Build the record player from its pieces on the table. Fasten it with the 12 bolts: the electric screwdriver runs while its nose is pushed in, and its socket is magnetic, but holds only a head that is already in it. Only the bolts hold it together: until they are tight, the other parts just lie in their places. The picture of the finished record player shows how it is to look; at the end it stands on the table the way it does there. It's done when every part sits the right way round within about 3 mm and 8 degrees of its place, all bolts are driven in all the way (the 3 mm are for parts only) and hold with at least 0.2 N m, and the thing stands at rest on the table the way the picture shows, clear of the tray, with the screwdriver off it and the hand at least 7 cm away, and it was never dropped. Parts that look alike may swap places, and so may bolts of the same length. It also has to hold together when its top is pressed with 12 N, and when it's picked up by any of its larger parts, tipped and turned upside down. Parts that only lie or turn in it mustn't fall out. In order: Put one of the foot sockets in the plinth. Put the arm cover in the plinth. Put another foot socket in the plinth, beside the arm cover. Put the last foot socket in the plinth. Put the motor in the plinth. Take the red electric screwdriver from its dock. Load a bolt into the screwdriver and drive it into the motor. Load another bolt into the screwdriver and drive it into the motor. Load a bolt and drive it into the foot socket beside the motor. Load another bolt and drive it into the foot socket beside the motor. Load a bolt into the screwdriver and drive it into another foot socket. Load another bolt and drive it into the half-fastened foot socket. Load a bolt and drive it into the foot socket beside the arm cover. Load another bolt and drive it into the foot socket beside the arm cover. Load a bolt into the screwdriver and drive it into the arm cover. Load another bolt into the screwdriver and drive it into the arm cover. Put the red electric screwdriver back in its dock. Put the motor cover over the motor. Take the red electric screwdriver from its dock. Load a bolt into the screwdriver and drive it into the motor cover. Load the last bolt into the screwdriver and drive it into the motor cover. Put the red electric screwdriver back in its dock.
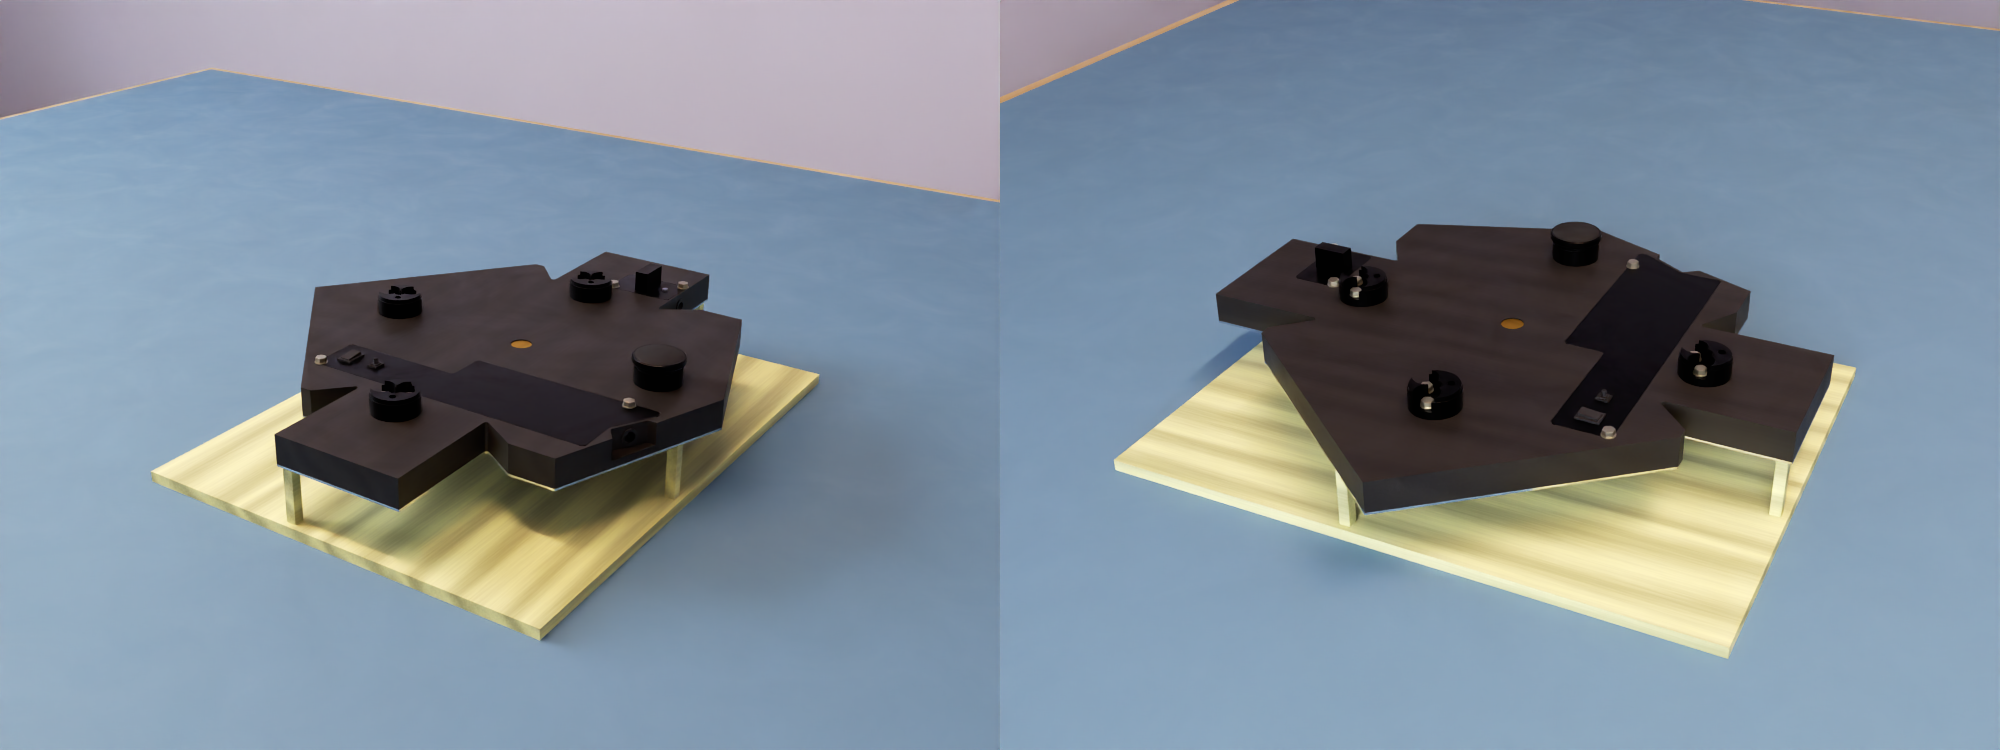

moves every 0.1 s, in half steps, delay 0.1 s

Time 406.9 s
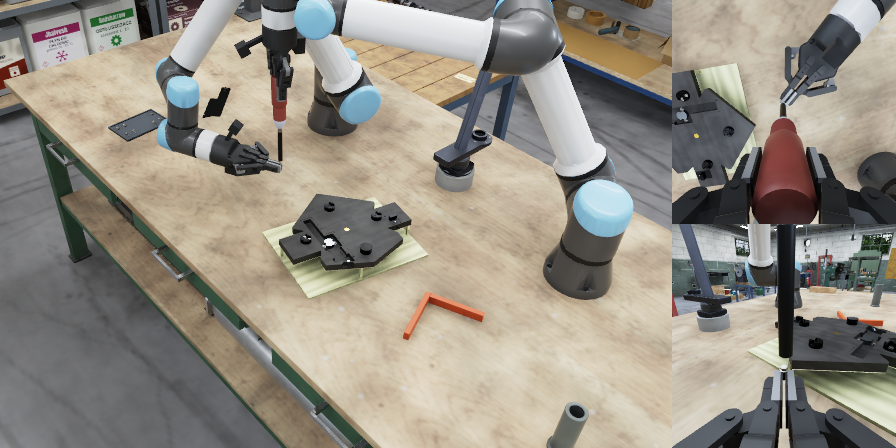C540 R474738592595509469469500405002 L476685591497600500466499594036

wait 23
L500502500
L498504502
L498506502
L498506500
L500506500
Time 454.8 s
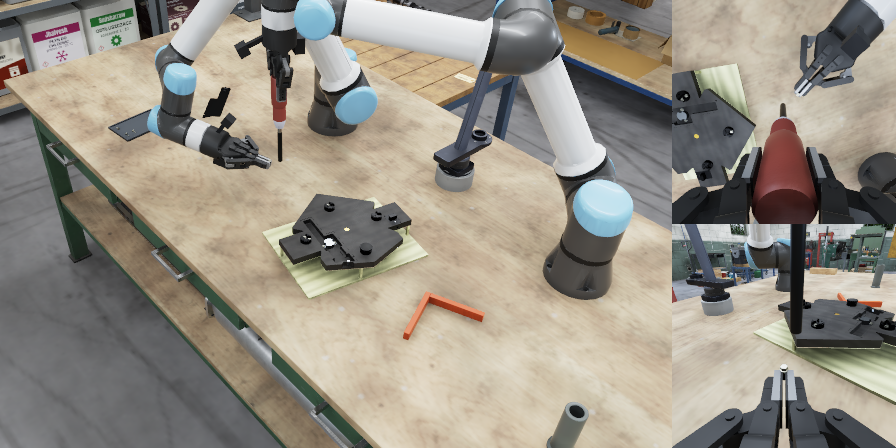C540 R468739596593518469468501405002 L476686591497600500466499594036

R528498480493500487500
R516498488496500493500
hold
hold
R500500500
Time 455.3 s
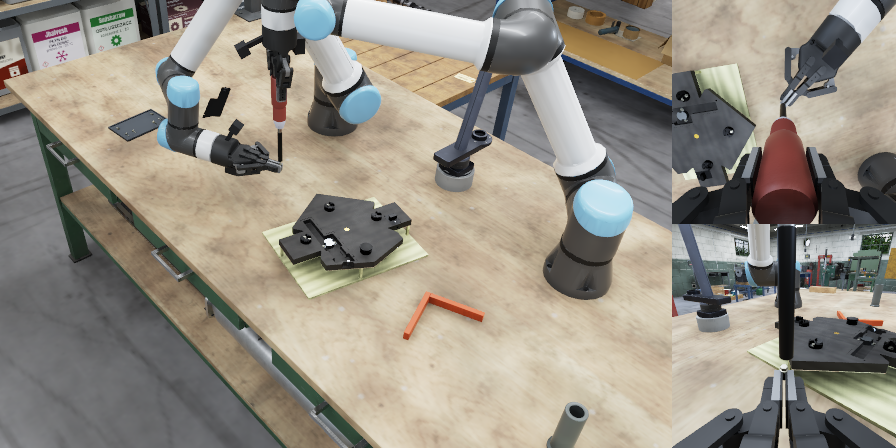C540 R474738592595509469469500405002 L476686591497600500466499594036

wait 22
L500500502
L500504502
L500506502
L500504500
L500502500
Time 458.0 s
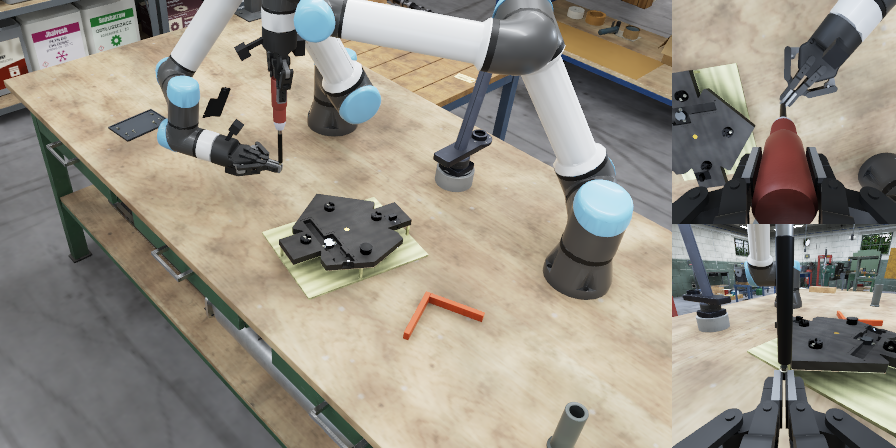C540 R474738592595510469469500405002 L476687591498600500466499594036

L500504500
L500504500
L500504500
L500506500
L498508500
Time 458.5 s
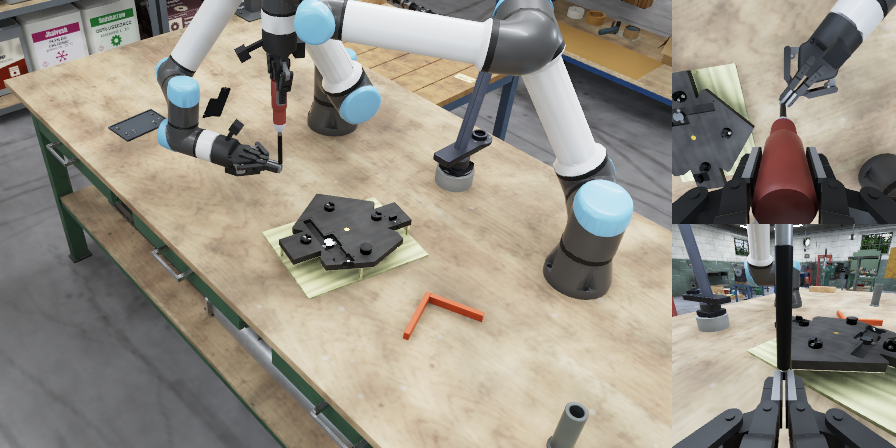C540 R474738592595510469469500405002 L476688591497600501466499594036

R500498500 L500510500
L500512500
hold
hold
L500500500
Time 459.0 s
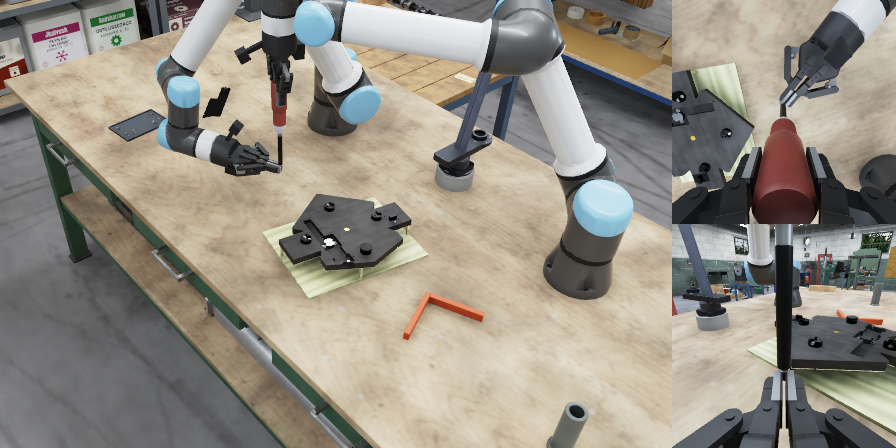C540 R474739592595510469469500405002 L476689591498600500466499594036

L498496502
hold
hold
hold
hold
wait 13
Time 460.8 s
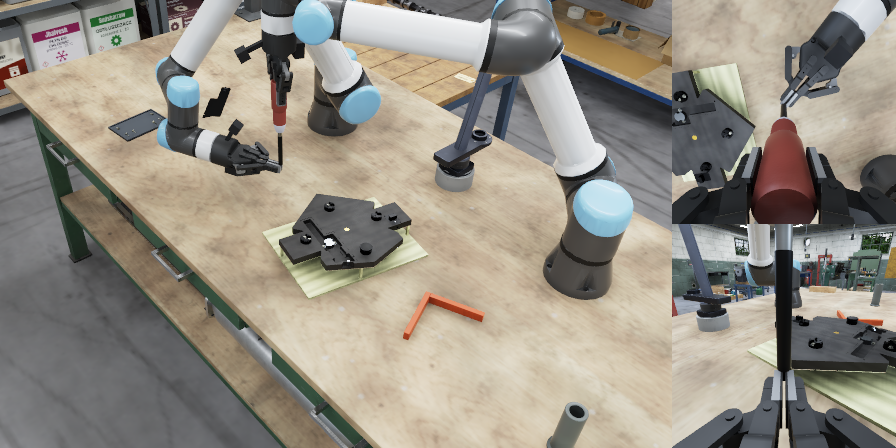C540 R474738592595510469469500405002 L476689591498600499466500594036

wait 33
R500500500500500500514
R500500500500500500509
hold
hold
R498498500 L502496498
R494498501 L504494497
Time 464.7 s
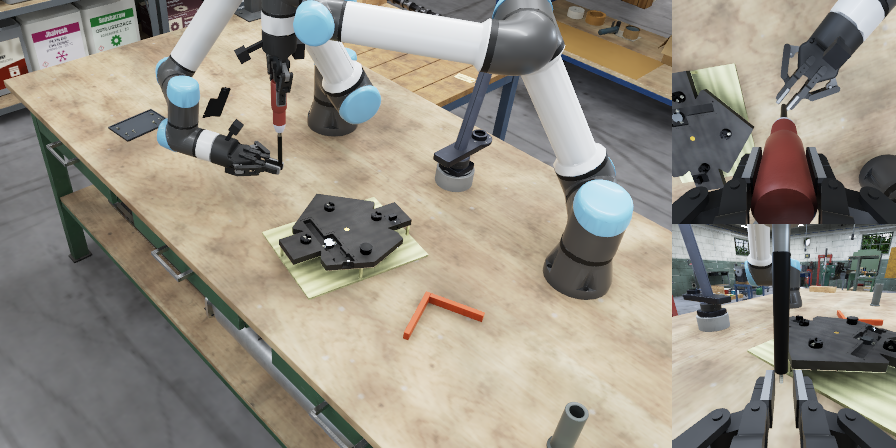C540 R474738592595510469469500405015 L476689591497600500466499594036

R485500505500498500500 L511492492
R474500514496494503500 L521494483
R464500522491488506500 L533494475
R449500529484480512500 L546496466
R434504538477472515500 L558500457
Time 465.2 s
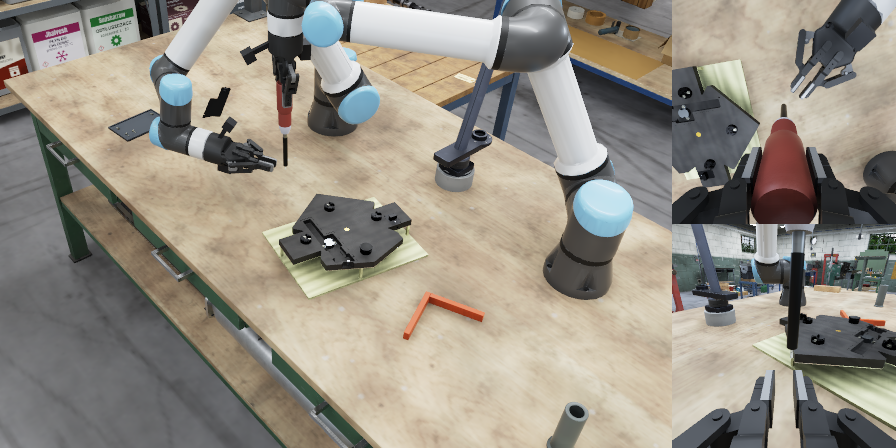C540 R468738595596511473473497404015 L480688588497600500466499594036

R424506549470462521500 L571504448
R420506556464454524500 L576510443
R415508561461450527500 L574512446
R411508562459446529495 L567516449498500498500
R410508560461446529500 L553518458
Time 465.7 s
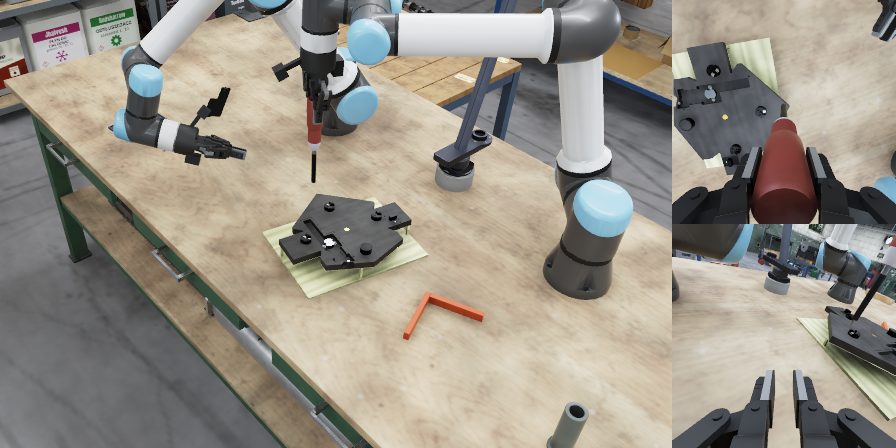C540 R448739609596527502511467406015 L499690574497600501466498594036

R408508560459446531500 L540522467
R409506562459446531500 L526522480
R410504560459446531500 L514518491
R410508558459446529500 L505514497
R410508558459446531503 L500508500
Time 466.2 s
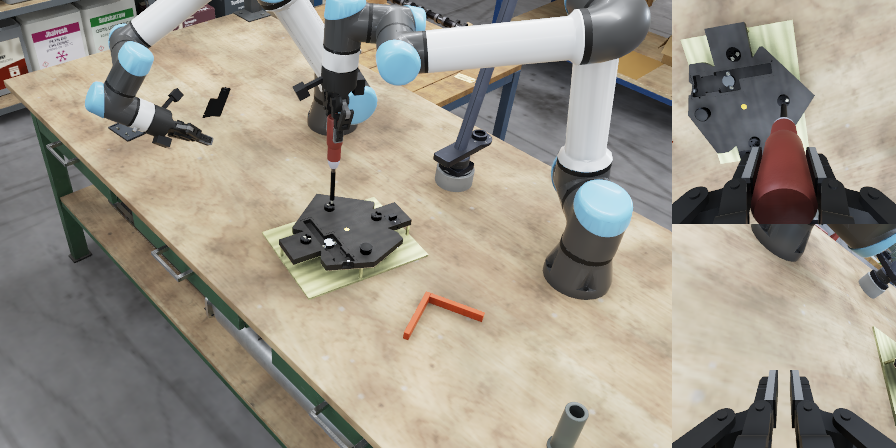C540 R424741625577557528561447441010 L508696567497600500466499594036

R412506557461448531500 L500504500
R408502558460448533494 L500500500
R406504559460446533500
R406502559460446533500
R408502556459448531500
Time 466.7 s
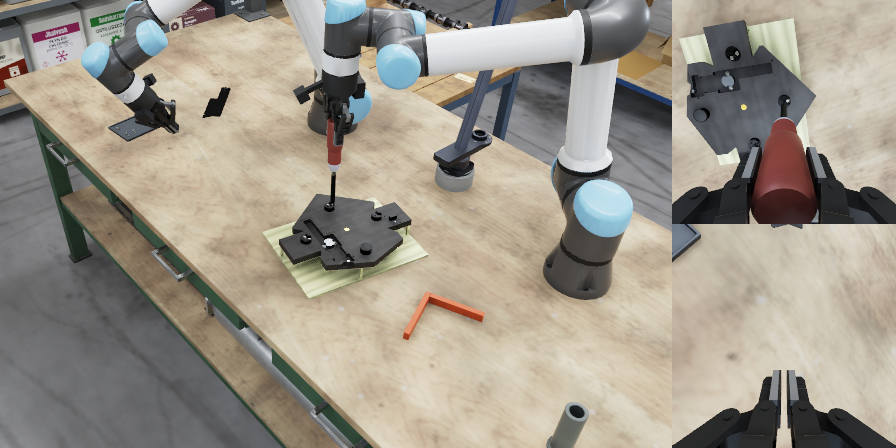C540 R399743641543585529590456497006 L508698566497600500466499594036

R410502556459450531500
R417508550461452531500
R427514542467458527500
R441518531474466522500
R458522523479474517494
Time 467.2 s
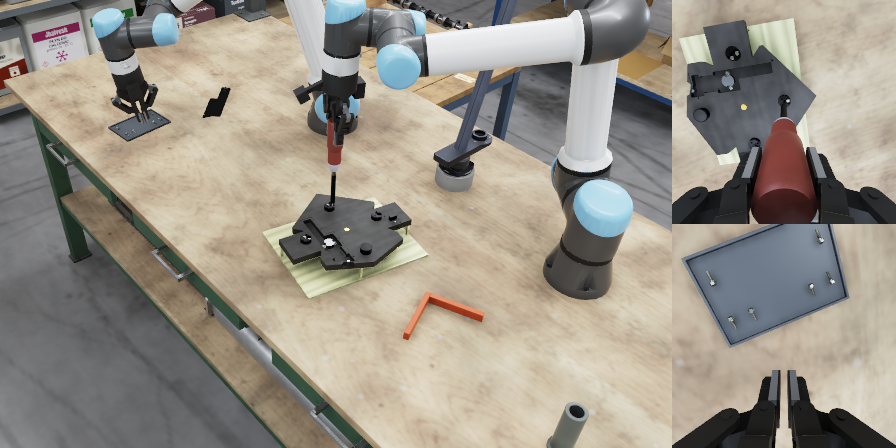C540 R376745655511599508587487548006 L508698566497600500466499594036

R475522516486484511500
R486522509493492508500
R495518503
R498514502
hold
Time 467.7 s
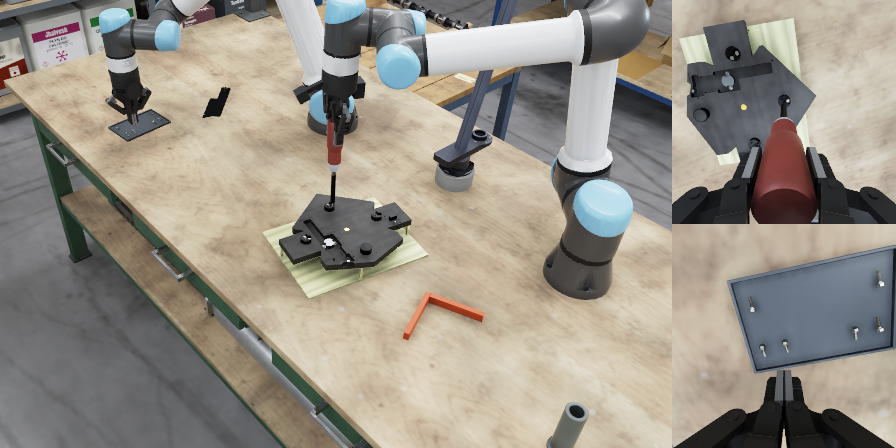C540 R370750659502600499580499560000 L508698567497600500466499594036

hold
hold
hold
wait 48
R500502500
R498506500 L500498498
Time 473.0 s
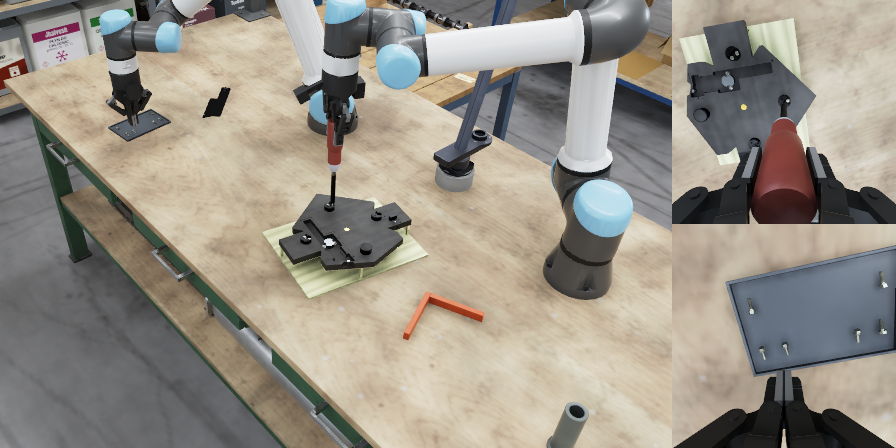C540 R370751659501600499580500560000 L508698567497600500466499594036

R496512503 L500500498
R497518505 L500500498
R499524504
R500524502 L500500500
R500518500 L502502500
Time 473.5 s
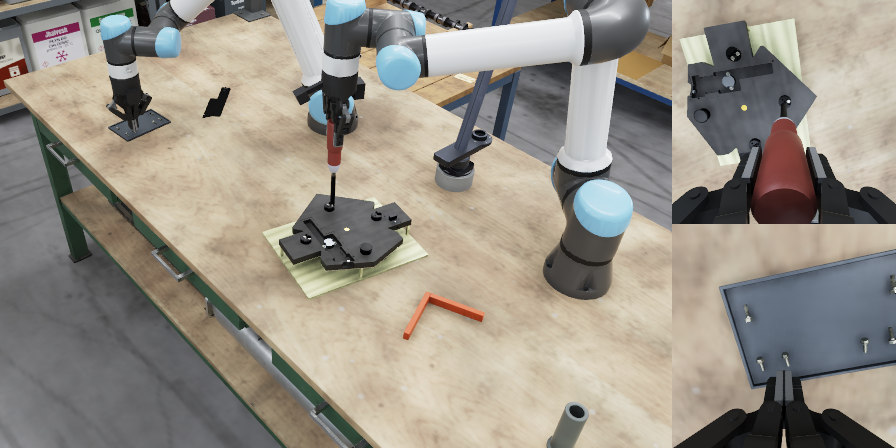C540 R369755660502600499580500560000 L508698566497600500466499594036

R500512500 L502502500
R498508502 L500502500
R497504505
R494500509 L500500500
R492500512
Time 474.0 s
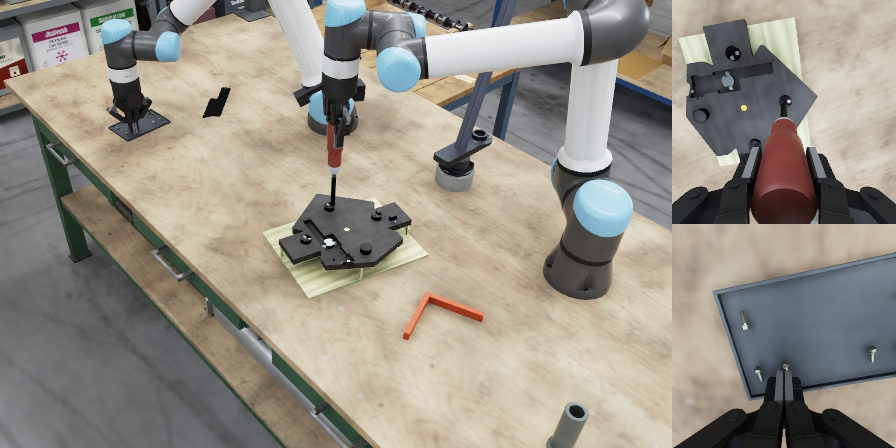C540 R369758660501600499580500560000 L509699566497600500466499594036

R492498512
R495494507
R498486502500498500497
R502478500498490500507
R505476497498482500509
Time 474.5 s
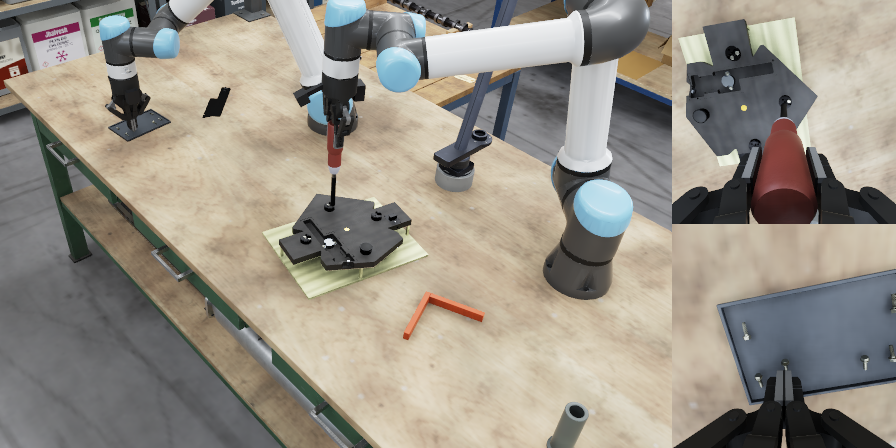C540 R367756662501600498579500561004 L509699566497600500466499594036

R509482496500480498500
R507488496500482498500
hold
hold
R500500500
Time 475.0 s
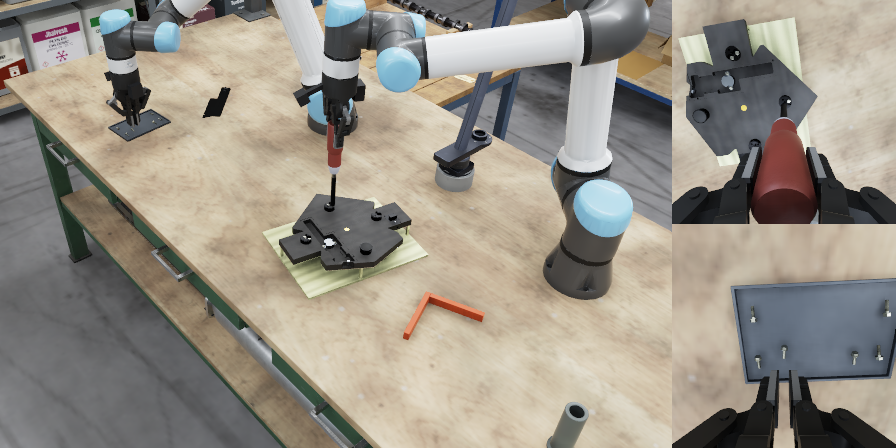C540 R369752662502600498571500571008 L509699566497600500466499594036

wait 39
R498504500 L500500502
R498508500500502500500
R498514500500504500500 L500502500
R498516502500504500500 L500502498
R498520502500504500500 L500502498
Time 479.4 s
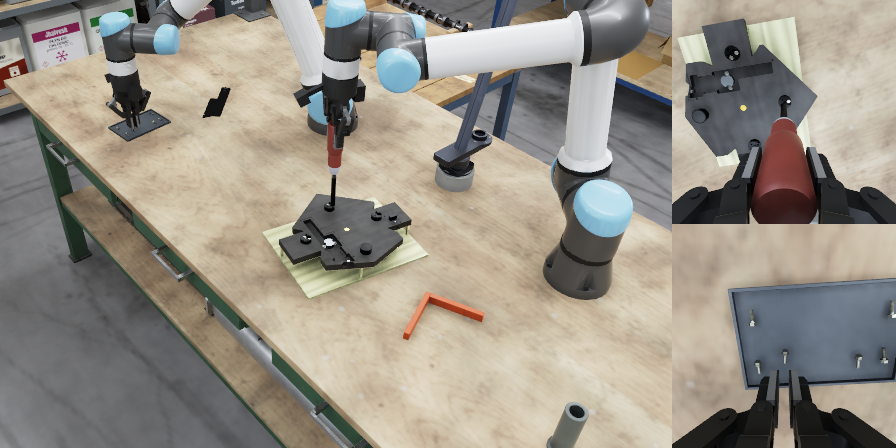C540 R368754662503600498572500569008 L509700566497600500466499594036

R498518502 L500502500
R498514502
R498510500
hold
R500502500
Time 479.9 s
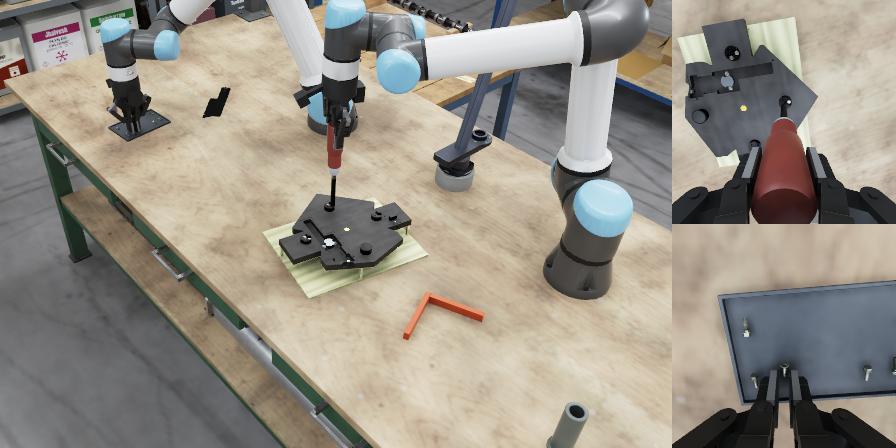C540 R368758662503600498573500568008 L509700566497600500466499594036

R500500500
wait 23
R500500500500500500503
R500500500500500500503 L500504500
L500506500
R500500498500500500497 L500508500
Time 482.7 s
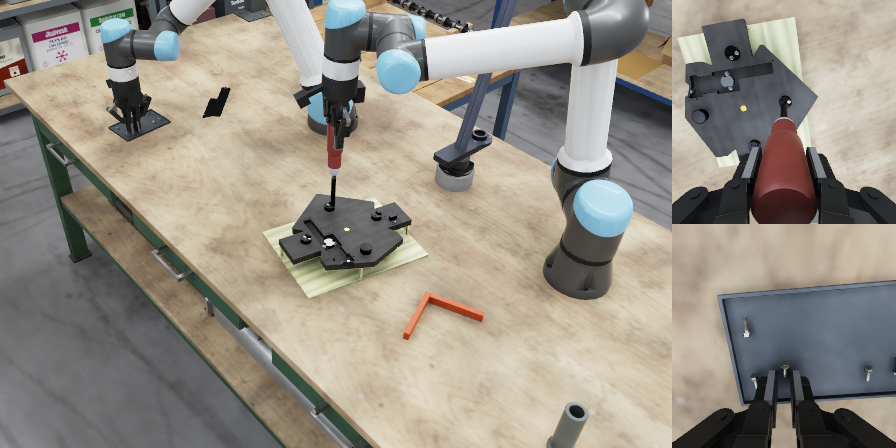C540 R368758662502600498573500568011 L509700566497600500466499594036

R500500500 L500510500
R498500502 L500510500
R496500503 L500510500
R496500503
hold
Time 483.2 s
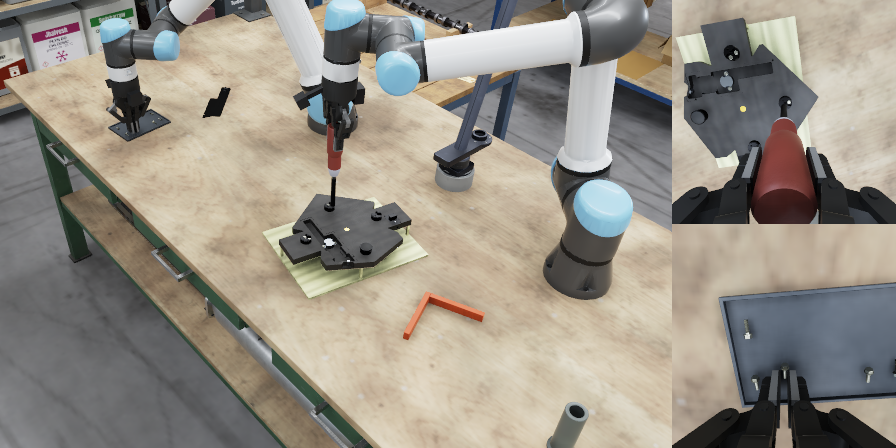C540 R368758663502600498573500568006 L508701566498600500466500594036

hold
hold
L500508500
hold
hold
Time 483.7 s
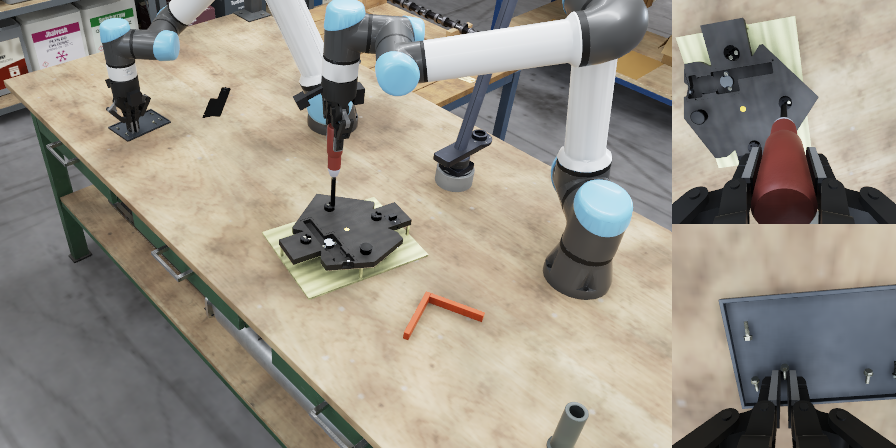C540 R367758663502600498573500568006 L508701566498600500466500594036

hold
hold
hold
hold
hold
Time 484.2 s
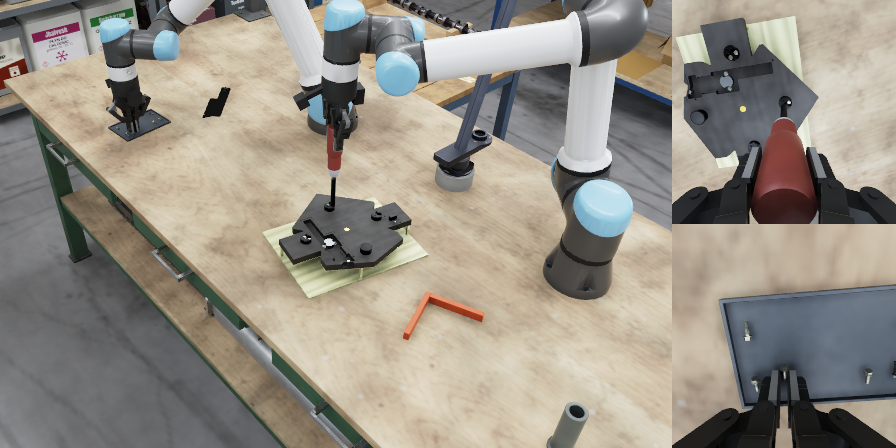C540 R367758663502600498573500568006 L508701566498600500466500594036

hold
hold
hold
hold
hold
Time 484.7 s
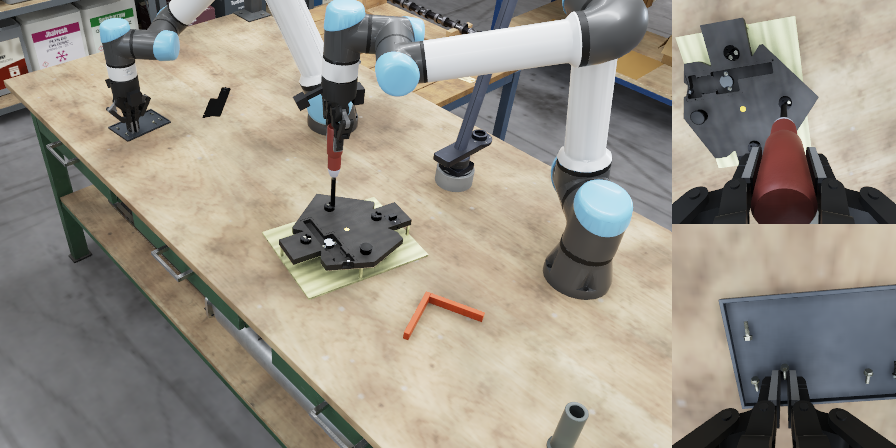C540 R367758663502600498573500568006 L508701566498600500466500594036

R500498500
hold
R500502500
hold
hold
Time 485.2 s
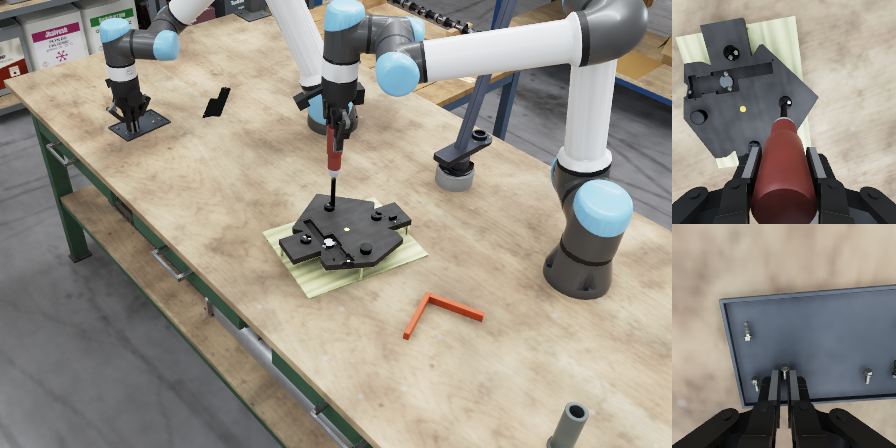C540 R368759663502600498573500568006 L508701566498600500466500594036

L500508500
hold
hold
hold
hold
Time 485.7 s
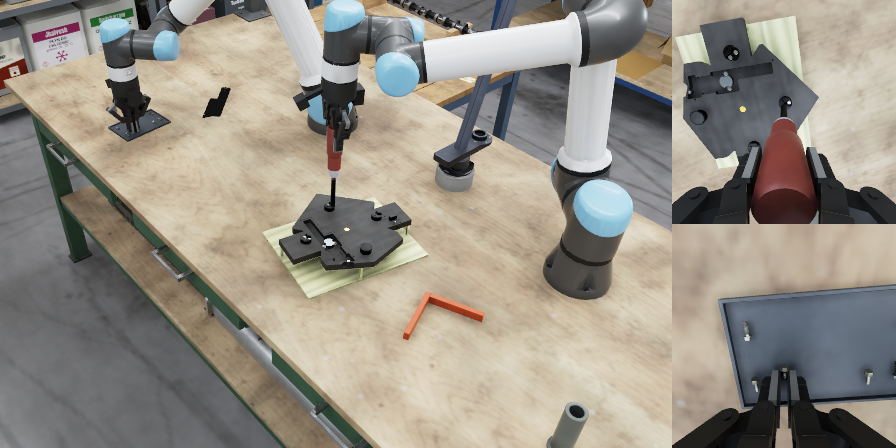C540 R368759663502600498573500568006 L508701566498600500466500594036

hold
hold
L500506502
hold
L500508500
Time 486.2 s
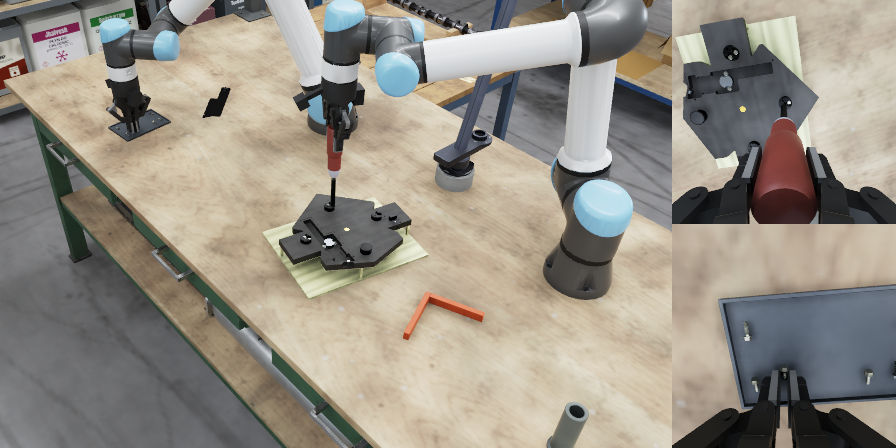C540 R368759663502600498573500568006 L508701566498600499466500594036

hold
hold
hold
L500508500
hold
